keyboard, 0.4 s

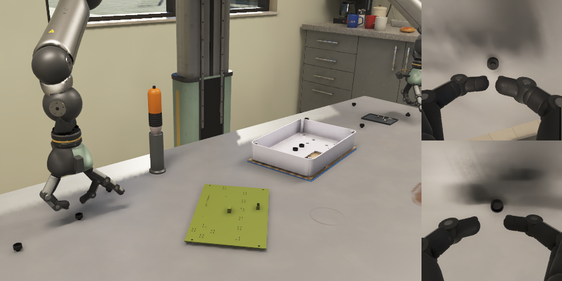R -298 475 848, 0 100 0, 76 0 65, 24, tips 0 -22 129, 23 99 133, 0 20 130, -23 102 129. L 789 470 1649, -8 100 -3, -18 1 98, 6, tips 0 13 128, 23 -100 131, 0 -11 129, -23 -101 131. Base. Camera 514, 0 35 94, 100 -1 0

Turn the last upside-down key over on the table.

L> f2 w1 z4
